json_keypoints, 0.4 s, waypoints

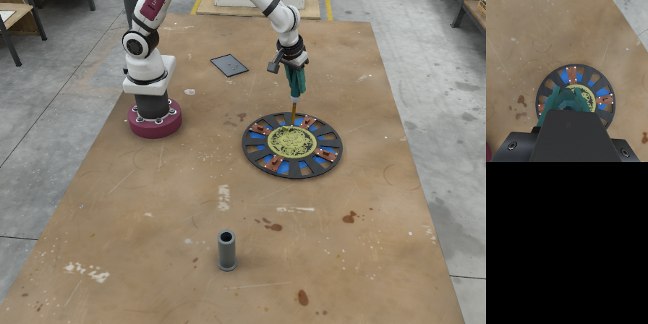R 448 10 924, 21 27 -94, 78 -63 0, 28. Camera 385 -996 1563, -7 72 -69, 100 10 0
{"arm": {"points": [422.6, -21.9, 1036.8, 429.4, 25.0, 924.0, 466.7, -5.1, 923.9]}}

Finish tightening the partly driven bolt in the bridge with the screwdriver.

{"arm": {"points": [420.9, -24.1, 1035.0, 438.3, 14.0, 922.1, 454.2, 1.2, 922.1]}}
